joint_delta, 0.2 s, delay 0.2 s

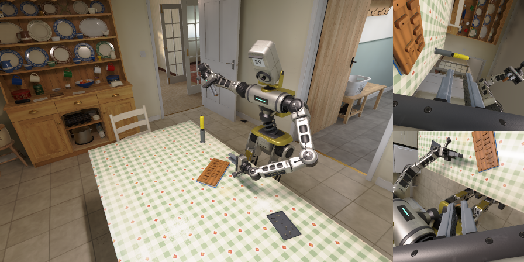R joints 48 91 -13 118 -37 94 19, 278 -267 460, 0 66 -75, 42 -68 -60, 11. L joints 35 44 -73 87 -17 49 -31, 382 35 142, 0 -100 0, 1 0 100, 19. Torso joints 456. Base. Camera 1138 885 936, -46 -76 -47, -84 54 -5

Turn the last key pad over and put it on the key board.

R525320464570426354706489 B500500500
